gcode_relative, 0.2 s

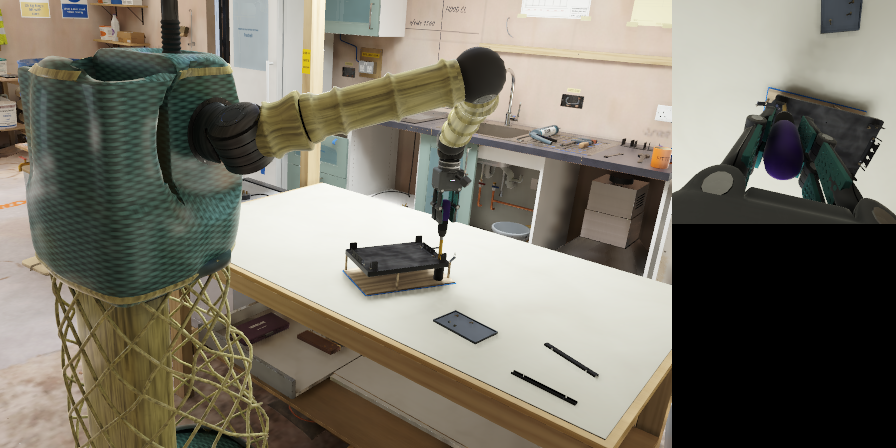R 736 -376 228, 2 1 -100, -84 53 -2, 32. Base. Camera -808 -1197 800, 73 59 -34, 64 -77 4

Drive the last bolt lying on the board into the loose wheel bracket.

G91 G1 X-0.3 Y0.2 Z-3.8 A0.0 B0.0 C0.0 S0.2
